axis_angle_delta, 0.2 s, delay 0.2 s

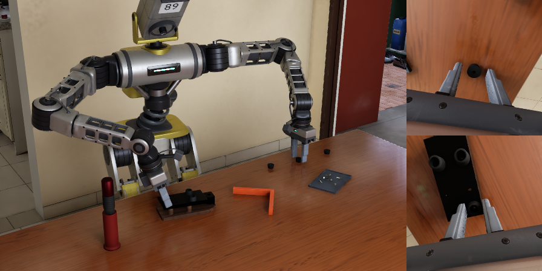R 446 -131 60, 3 31 -95, 99 -11 0, 28. L 278 448 21, 0 0 -100, -99 -15 0, 42. Base. Camera 1903 -668 916, -84 38 -39, 41 91 0

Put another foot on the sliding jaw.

right position: 0.0 0.0 0.0; rotation: -0.17 0.99 -0.02 0.1
left position: 0.0 0.0 0.0; gripper: 1.9
base: 0.0 0.0 0.0
